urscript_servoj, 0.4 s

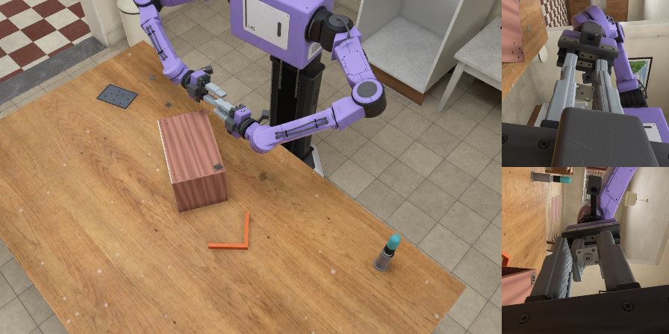R joints 72 51 85 115 12 -29 -34, 423 39 1050, 2 100 -3, -27 4 96, 32. L joints 89 57 69 103 25 -62 -23, 456 61 1058, -14 -99 -5, -27 -1 96, 23. Torso joints 789. Base. Camera 1186 779 2122, -46 -37 -81, -62 78 0
servoj([1.2544, 0.8969, 1.4796, 2.0075, 0.2029, -0.5073, -0.5976]) # right
rq_move(167) # right
servoj([1.5614, 0.9939, 1.1957, 1.7955, 0.4336, -1.0805, -0.4096]) # left
rq_move(193) # left
set_torso([0.789])
set_base([0.000, 0.000, 0.0000])

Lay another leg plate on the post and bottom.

servoj([1.2497, 0.8758, 1.4840, 2.0070, 0.2002, -0.4740, -0.6099]) # right
servoj([1.5619, 0.9942, 1.1954, 1.7963, 0.4333, -1.0797, -0.4090]) # left
rq_move(201) # left
set_base([0.000, 0.000, -0.0003])
